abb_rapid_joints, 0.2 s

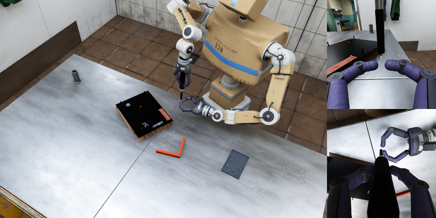R joints 127 -4 -113 83 -68 36 83, 399 -50 225, 2 1 -100, -9 100 1, 22, tips 0 -19 145, 0 19 146. L joints 38 27 -81 88 7 15 131, 400 -50 78, 34 -94 -3, -94 -34 0, 10, tips 0 13 130, 0 -13 131. Torso joints 448. Base. Camera 1196 727 1270, -43 -50 -75, -76 65 0
T_ROB_R: MoveAbsJ [126.9,-3.8,-112.9,83.4,-67.8,35.8,82.5], vmax, fine, tool0;
T_ROB_R: g_MoveTo 22.1;
T_ROB_R: Set_thumb [0.0,-19.2,145.1];
T_ROB_R: Set_index [0.0,19.5,146.2];
T_ROB_L: MoveAbsJ [37.7,27.1,-81.4,88.4,6.8,14.7,131.4], vmax, fine, tool0;
T_ROB_L: g_MoveTo 9.7;
T_ROB_L: Set_thumb [0.0,13.4,129.9];
T_ROB_L: Set_index [0.0,-12.9,130.7];
Set_torso [448.3];
Set_base [0.0,0.0,0.0];

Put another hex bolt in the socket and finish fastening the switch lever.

T_ROB_R: MoveAbsJ [127.0,-2.2,-113.6,83.9,-67.9,35.8,81.1], vmax, fine, tool0;
T_ROB_R: g_MoveTo 6.9;
T_ROB_R: Set_thumb [0.0,9.3,130.3];
T_ROB_R: Set_index [0.0,-21.3,122.1];
T_ROB_L: MoveAbsJ [40.1,30.8,-81.2,94.1,4.3,10.5,131.4], vmax, fine, tool0;
T_ROB_L: g_MoveTo 9.4;
T_ROB_L: Set_thumb [0.0,13.6,130.0];
T_ROB_L: Set_index [0.0,-13.3,130.7];
